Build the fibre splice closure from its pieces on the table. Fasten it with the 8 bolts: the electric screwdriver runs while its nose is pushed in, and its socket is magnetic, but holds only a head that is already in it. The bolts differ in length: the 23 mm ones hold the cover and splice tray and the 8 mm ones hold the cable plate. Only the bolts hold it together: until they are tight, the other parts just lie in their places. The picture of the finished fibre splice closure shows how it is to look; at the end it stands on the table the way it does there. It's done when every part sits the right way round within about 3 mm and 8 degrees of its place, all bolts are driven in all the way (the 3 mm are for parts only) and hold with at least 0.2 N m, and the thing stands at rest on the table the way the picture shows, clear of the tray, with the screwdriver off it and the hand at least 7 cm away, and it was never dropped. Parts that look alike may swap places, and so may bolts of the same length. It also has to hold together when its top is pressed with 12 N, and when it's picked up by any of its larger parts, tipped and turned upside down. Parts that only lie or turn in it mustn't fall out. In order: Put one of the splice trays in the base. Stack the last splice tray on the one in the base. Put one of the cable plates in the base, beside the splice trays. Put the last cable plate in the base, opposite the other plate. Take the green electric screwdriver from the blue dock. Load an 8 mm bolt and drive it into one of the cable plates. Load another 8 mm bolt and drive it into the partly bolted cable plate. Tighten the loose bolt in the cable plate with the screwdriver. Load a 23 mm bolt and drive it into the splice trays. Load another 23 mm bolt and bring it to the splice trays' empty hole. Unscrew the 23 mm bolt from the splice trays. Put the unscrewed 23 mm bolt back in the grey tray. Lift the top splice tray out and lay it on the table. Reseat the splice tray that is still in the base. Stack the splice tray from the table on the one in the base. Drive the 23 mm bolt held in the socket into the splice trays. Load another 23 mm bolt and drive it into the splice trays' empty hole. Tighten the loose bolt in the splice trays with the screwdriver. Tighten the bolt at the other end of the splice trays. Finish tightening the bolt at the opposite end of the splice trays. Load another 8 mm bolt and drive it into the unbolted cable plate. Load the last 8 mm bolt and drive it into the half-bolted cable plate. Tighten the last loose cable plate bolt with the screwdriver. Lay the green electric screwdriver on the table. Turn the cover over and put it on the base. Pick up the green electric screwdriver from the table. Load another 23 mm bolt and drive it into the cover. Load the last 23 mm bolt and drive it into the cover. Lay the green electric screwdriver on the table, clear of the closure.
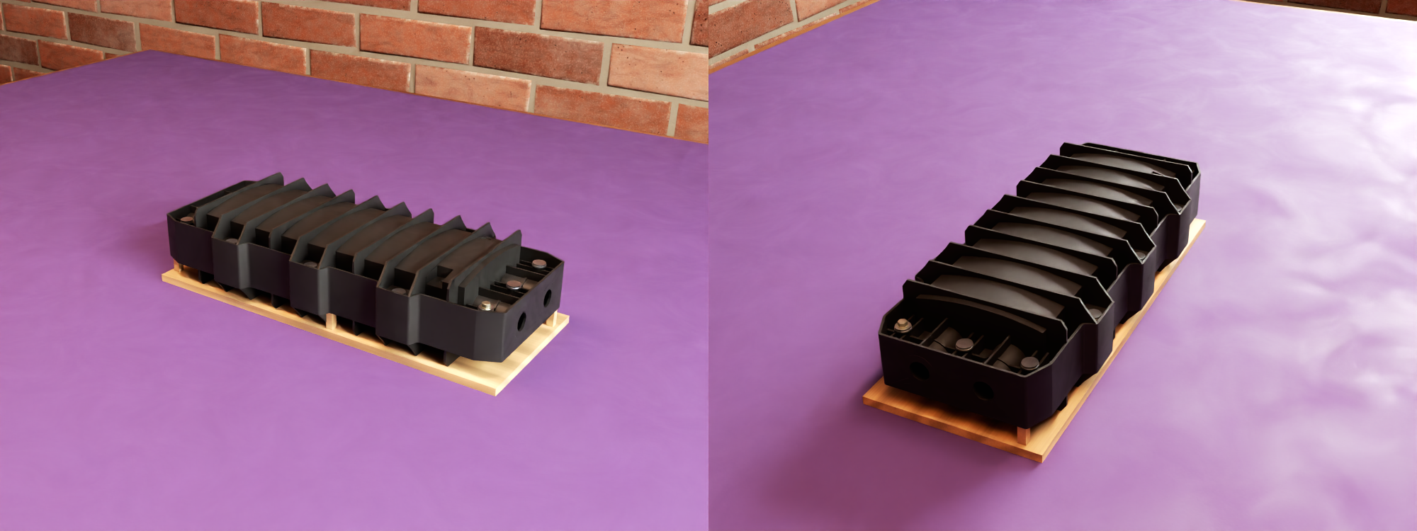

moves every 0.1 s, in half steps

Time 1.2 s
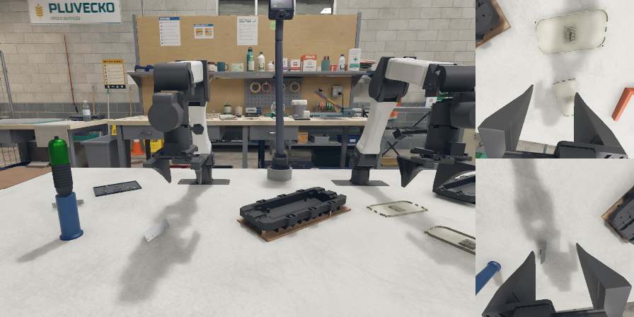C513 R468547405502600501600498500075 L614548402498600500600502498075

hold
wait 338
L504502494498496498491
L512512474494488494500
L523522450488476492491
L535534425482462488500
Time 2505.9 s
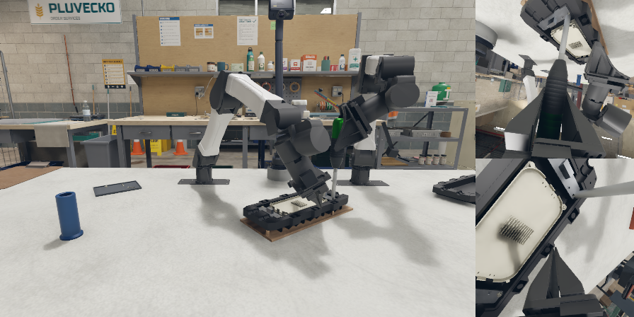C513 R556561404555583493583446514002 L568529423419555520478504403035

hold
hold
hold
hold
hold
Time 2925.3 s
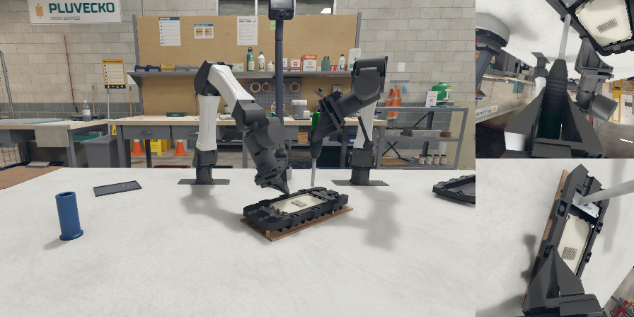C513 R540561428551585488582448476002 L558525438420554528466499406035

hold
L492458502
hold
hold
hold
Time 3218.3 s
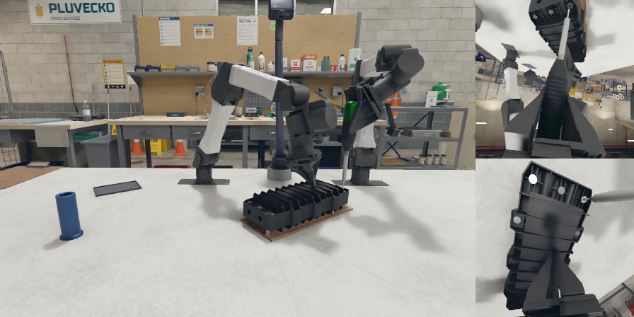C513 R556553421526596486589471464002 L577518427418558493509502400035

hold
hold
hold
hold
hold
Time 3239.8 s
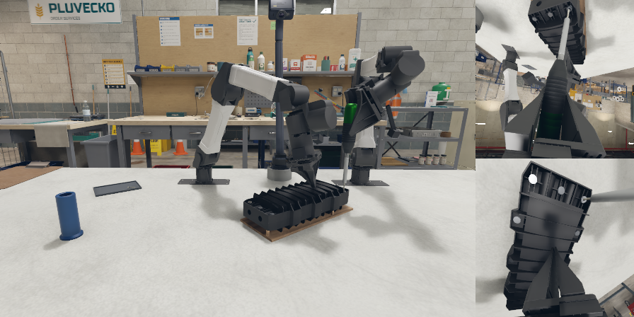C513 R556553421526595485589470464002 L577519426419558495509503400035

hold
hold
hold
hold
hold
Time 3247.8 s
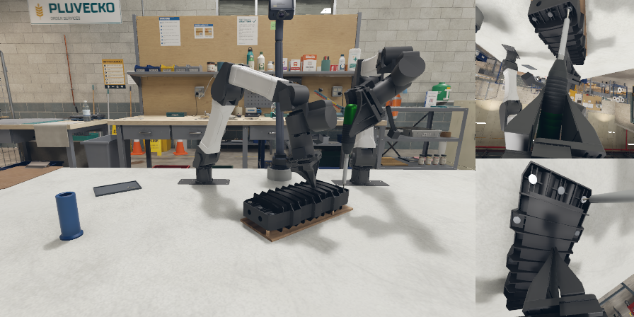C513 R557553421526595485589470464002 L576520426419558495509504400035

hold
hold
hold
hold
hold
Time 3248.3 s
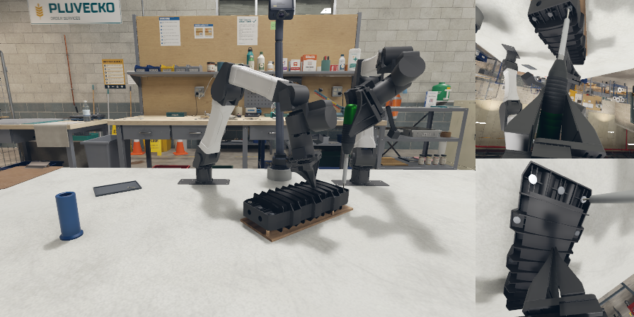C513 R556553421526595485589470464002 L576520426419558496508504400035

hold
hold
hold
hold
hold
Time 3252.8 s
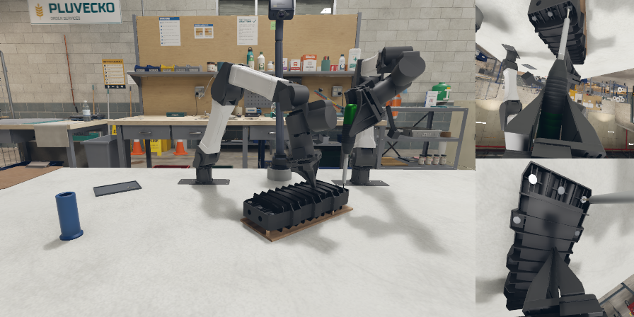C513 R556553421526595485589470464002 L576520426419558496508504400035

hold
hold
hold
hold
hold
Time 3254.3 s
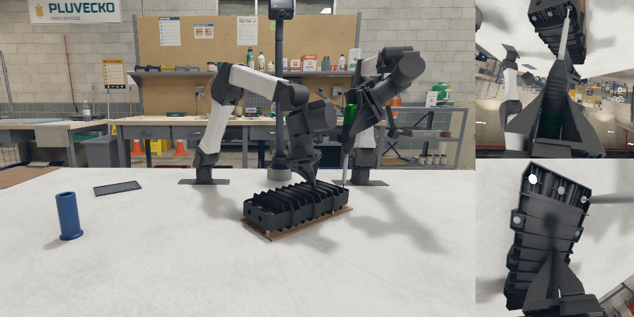C513 R556553421526595485589470464002 L576520426419558496508504400035

hold
hold
hold
hold
hold
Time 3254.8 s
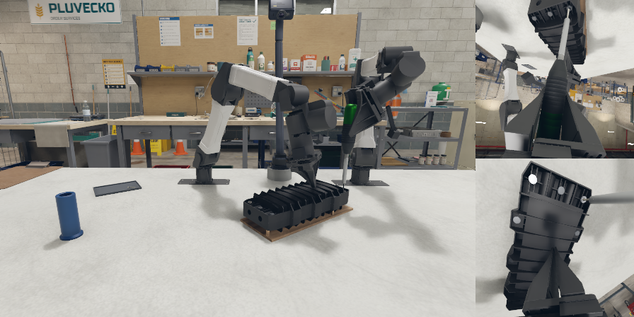C513 R556553421526595485589470464002 L576520426419558496508504400035

hold
hold
hold
hold
hold
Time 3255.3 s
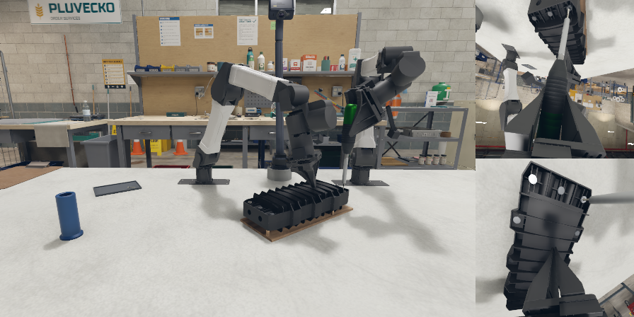C513 R556553421526595485589470464002 L576520426419558496508504400035

hold
hold
hold
hold
hold
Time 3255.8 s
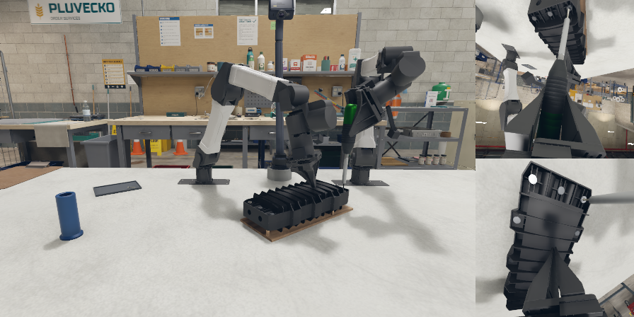C513 R556553421526595485589470464002 L576520426419558496508504400035

hold
hold
hold
hold
hold
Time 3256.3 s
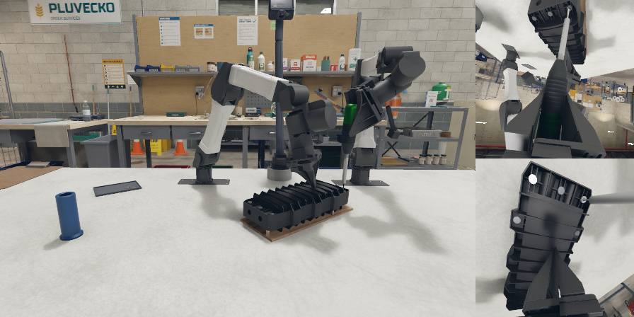C513 R556553421526595485589470464002 L576520426419558496508504400035

hold
hold
hold
hold
hold
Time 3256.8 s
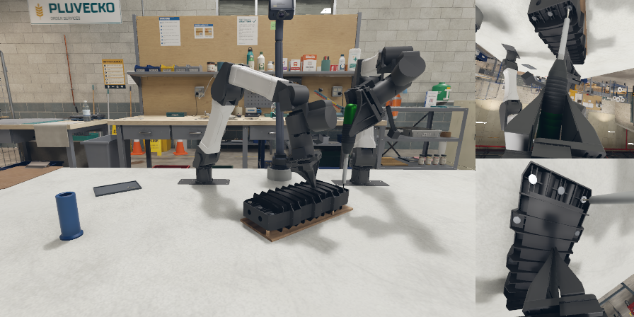C513 R556553421526595485589470464002 L576520426419558496508504400035

hold
hold
L492498488498502504500
L492478496490502508500
L488458504482504512500
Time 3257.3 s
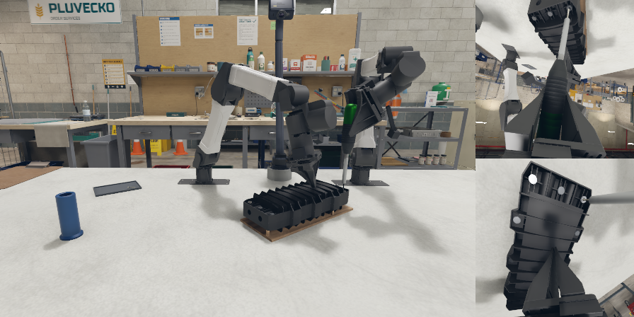C513 R557553421526595485589470464002 L576520426419558496508504400035

L488454506
hold
hold
hold
hold
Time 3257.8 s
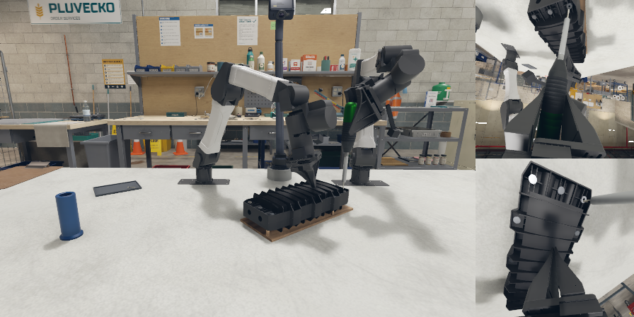C513 R556553421526595485588470464002 L576519426418558495508502400035

hold
hold
hold
hold
hold
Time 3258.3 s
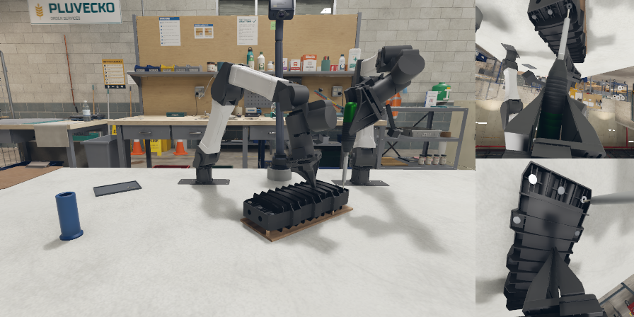C513 R556553421526595485588470464002 L576519426418558495508502400035

hold
hold
hold
hold
hold
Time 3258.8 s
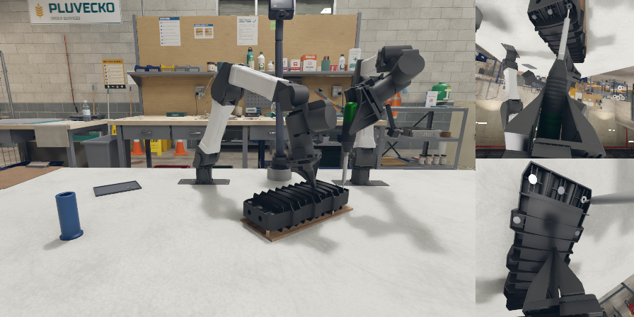C513 R556553421526595485588470464002 L576519426418558495508502400035

hold
hold
hold
hold
hold
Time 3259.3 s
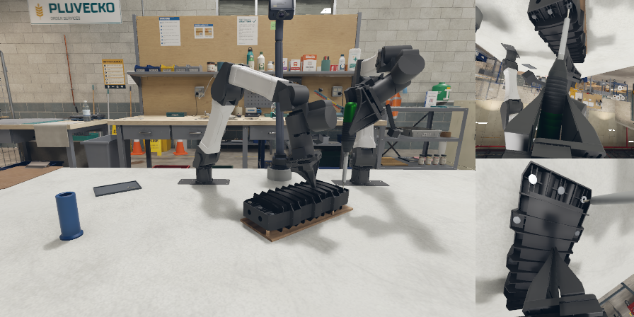C513 R556553421526595485588470464002 L576519426418558495508502400035

hold
hold
hold
hold
hold
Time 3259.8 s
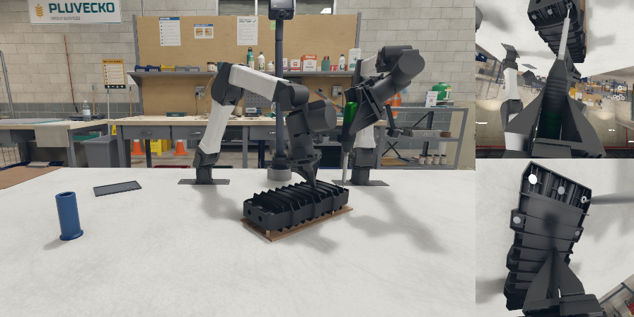C513 R557553421526595485588470464002 L576519426418558495508502400035

hold
hold
hold
hold
hold
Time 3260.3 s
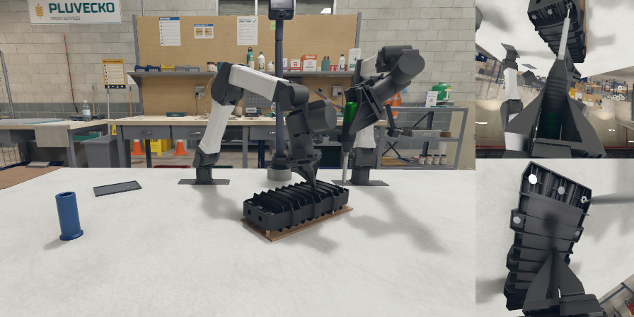C513 R557553421526595485588470464002 L576519426418558495508502400035

hold
hold
hold
hold
hold
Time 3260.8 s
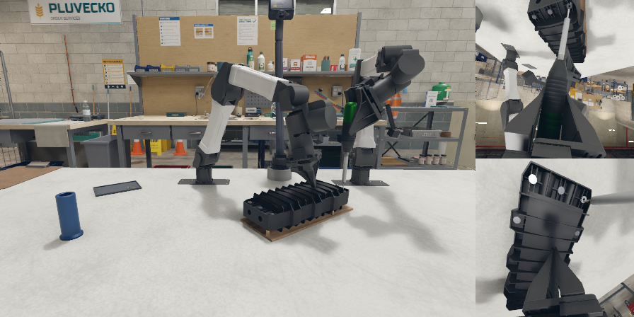C513 R557553421526595485588470464002 L576519426418558495508502400035

hold
hold
hold
hold
hold
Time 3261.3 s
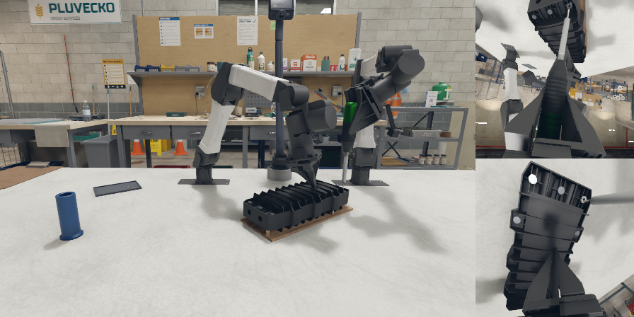C513 R557553421526595485588470464002 L576519426418558495508502400035

hold
hold
hold
hold
hold
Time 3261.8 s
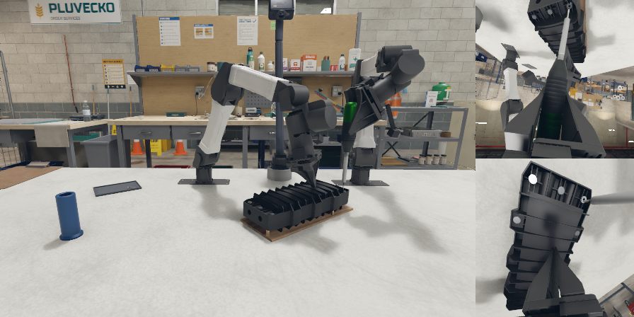C513 R557553421526595485588470464002 L576519426418558495508502400035

hold
hold
hold
hold
hold
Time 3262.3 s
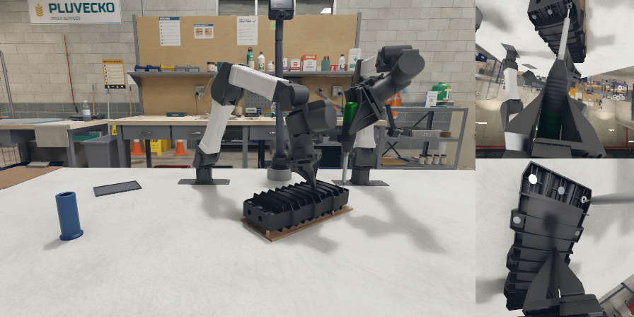C513 R557553421526595485588470464002 L576519426418558495508502400035

hold
hold
hold
hold
hold
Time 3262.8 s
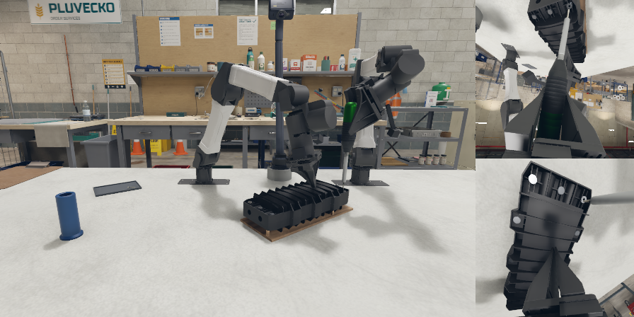C513 R557553421526595485588470464002 L576519426418558495508502400035

hold
hold
hold
hold
hold
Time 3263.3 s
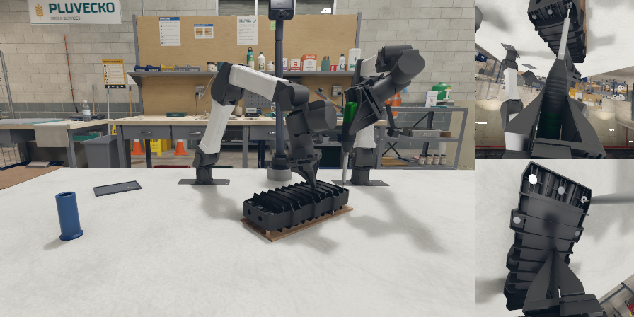C513 R557553421526595485588470464002 L576519426418558495508502400035

hold
hold
hold
hold
hold
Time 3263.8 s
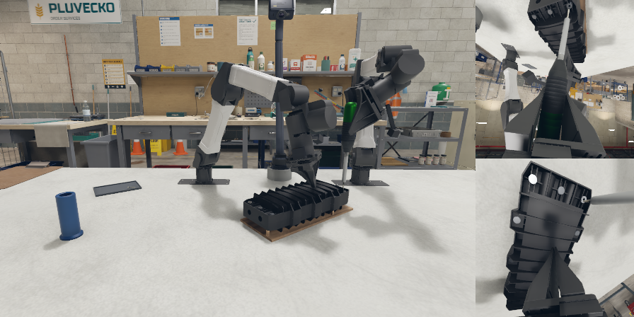C513 R557553421526595485588470464002 L576519426418558495508502400035

hold
hold
hold
hold
hold
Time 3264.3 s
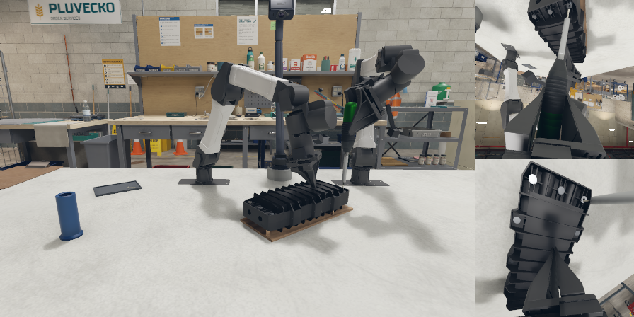C513 R557553421526595485588470464002 L576519426418558495508502400035

hold
hold
hold
hold
hold
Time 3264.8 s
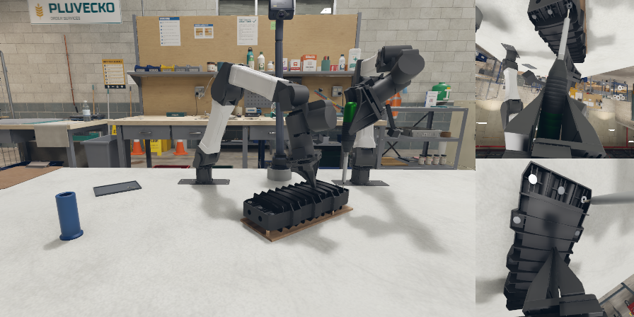C513 R557553421526595485588470464002 L576519426418558495508502400035

hold
hold
L492466500486502508500
L498470496486498504500
L500468496
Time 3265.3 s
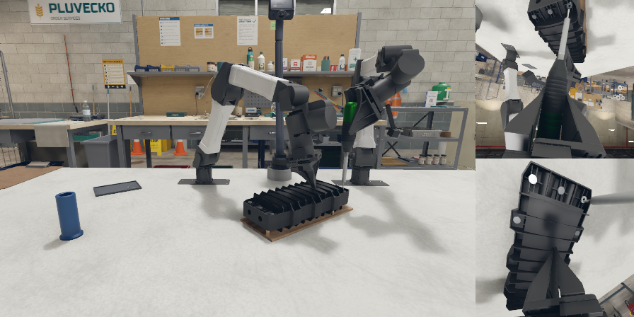C513 R557553421526595485588470464002 L576519426418558494508502400035

L494464500486500508500
L490462502486502510500
L488462502
hold
hold
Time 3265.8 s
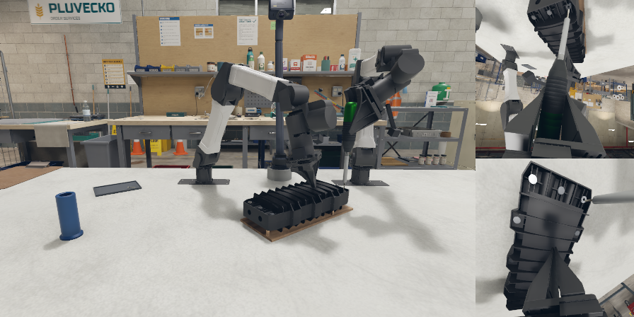C513 R557553421526595485588470464002 L577518426419558494509501400035

hold
hold
hold
hold
hold
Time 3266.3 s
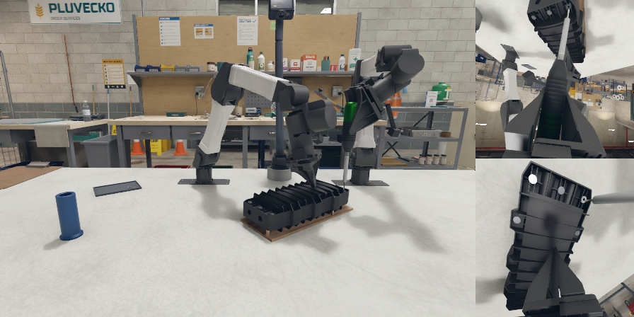C513 R557553421526595485588470464002 L577518426419558494509501400035

L488464500
hold
hold
hold
hold
